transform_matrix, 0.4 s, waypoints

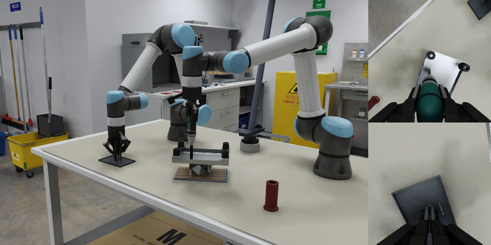R 558 -364 28, 0 0 -100, 96 -29 0, 2. L 480 3 220, -1 -1 -100, -62 -78 1, 35. Camera 1437 778 503, -74 -63 -22, -65 76 0
right matrix: 0.292 0.956 -0.003 0.558 0.956 -0.292 0.000 -0.364 -0.001 -0.003 -1.000 0.028; gripper: 0.002
left matrix: 0.783 -0.622 -0.006 0.480 -0.622 -0.783 -0.011 0.003 0.002 0.013 -1.000 0.220; gripper: 0.035

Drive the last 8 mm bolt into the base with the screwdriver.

right matrix: 0.285 0.958 0.026 0.551 0.954 -0.286 0.095 -0.355 0.098 -0.002 -0.995 0.061; gripper: 0.000
left matrix: 0.783 -0.622 -0.007 0.479 -0.622 -0.783 -0.005 0.003 -0.002 0.008 -1.000 0.215; gripper: 0.025
